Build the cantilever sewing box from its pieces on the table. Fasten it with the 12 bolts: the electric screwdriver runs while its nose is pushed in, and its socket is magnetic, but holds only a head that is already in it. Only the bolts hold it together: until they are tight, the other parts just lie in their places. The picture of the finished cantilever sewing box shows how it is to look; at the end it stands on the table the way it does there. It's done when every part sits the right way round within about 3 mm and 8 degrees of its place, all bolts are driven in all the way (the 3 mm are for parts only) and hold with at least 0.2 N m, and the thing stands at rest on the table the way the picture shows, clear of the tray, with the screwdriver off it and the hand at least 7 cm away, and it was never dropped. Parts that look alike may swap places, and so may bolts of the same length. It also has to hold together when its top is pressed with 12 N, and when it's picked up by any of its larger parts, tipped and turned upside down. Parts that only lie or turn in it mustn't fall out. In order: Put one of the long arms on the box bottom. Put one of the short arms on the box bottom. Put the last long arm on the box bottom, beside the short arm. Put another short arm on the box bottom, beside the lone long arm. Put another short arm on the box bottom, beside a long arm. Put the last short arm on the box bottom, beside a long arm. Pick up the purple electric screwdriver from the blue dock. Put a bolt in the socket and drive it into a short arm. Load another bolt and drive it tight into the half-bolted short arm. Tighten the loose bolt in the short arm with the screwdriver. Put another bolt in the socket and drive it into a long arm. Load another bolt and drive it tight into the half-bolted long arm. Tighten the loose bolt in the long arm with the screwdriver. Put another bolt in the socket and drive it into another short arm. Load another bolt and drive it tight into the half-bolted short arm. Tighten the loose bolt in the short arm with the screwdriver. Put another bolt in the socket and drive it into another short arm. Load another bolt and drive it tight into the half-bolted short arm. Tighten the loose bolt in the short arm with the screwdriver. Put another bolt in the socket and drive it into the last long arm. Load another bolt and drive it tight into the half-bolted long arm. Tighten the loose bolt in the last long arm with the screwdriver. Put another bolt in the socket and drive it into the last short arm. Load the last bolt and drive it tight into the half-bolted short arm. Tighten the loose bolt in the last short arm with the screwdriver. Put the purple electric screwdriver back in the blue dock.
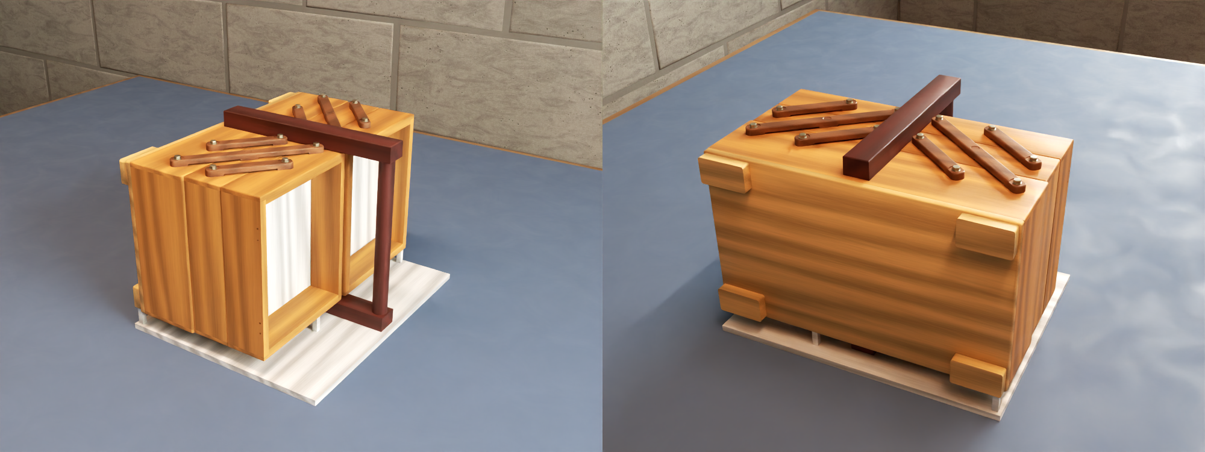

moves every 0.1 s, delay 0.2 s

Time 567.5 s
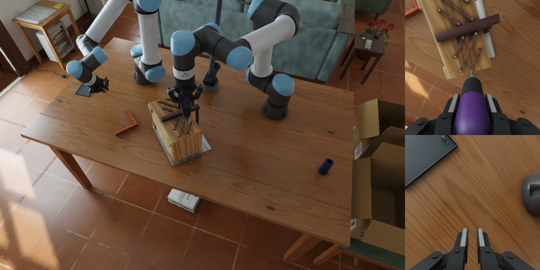C553 R362772535514589543582465545012 L488697433500600500598500518035

R475503535488487502500
R475504535487486502500
R476506535487486502500
R475507535488487502500
R476510532489488502500
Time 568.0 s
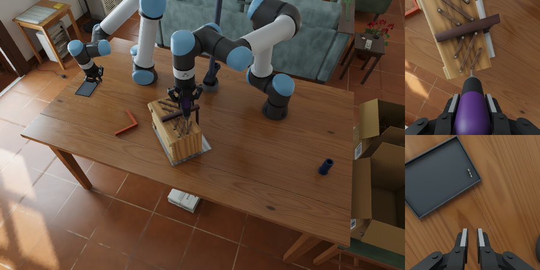C553 R348773555505598521568482571012 L488697433500600500598500518035

R480512527490490502500
R486515520492492501500
R491517513495494501500
R496515507497497501500
R499510503
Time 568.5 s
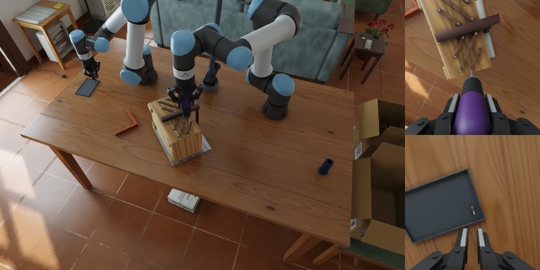C553 R338780569501600503554497584012 L488697433500600500598500518035

R500505500500499501500
hold
R500500500500500500500
hold
hold
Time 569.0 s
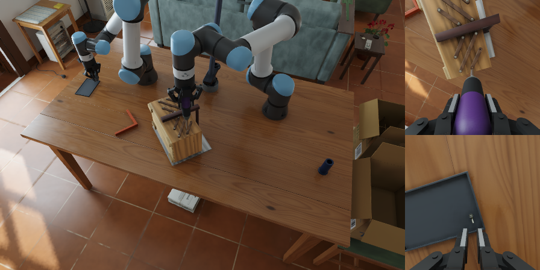C553 R337784570500600501552499585012 L488697434500600500598500518035

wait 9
L499501501
L499502501
L499503501
L499503501
L500504501
